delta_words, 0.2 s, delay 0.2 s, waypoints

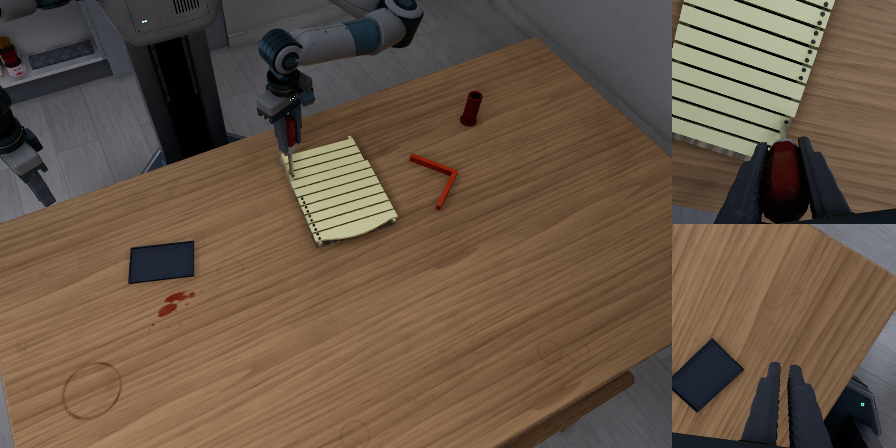R -580 915 691, 0 100 0, -74 0 68, 10. L -92 980 912, 2 100 -2, -68 0 -74, 32. Base. Camera 1133, 2 82 57, 100 -2 0

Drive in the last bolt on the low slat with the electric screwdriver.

R right 0 close 1 L right 1 down 1 near 5 tipaway 0 close 32 B500499500
